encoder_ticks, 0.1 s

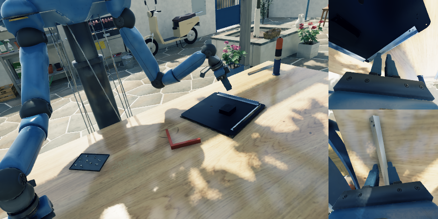R joints 14 49 42 0 -91 -20, 675 -358 790, -1 0 -100, -12 99 0, 27. L joints 47 14 108 0 -98 0, 424 587 854, 29 31 -91, -73 68 0, 15. Torso joints 597. Base. Camera 1180 -143 1342, -80 35 -49, 48 86 -16
2202,2601,2525,2049,1012,1816,27,2584,2209,3280,2048,938,2046,15,597,0,0,2048

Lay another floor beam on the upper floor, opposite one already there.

2199,2623,2457,2050,1061,1820,27,2584,2209,3280,2048,937,2046,15,597,0,0,2048
